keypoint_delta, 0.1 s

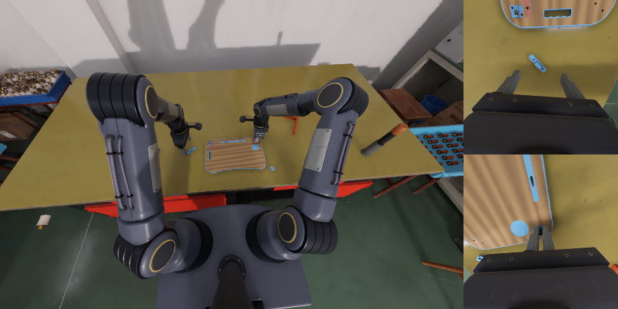R 136 692 511, 0 100 0, 4 0 100, 8. L -230 655 440, 0 100 0, -4 0 -100, 85. Base. Camera 718, 0 86 51, 100 0 0

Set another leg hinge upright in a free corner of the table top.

R500501500499500489500500511 L500500500
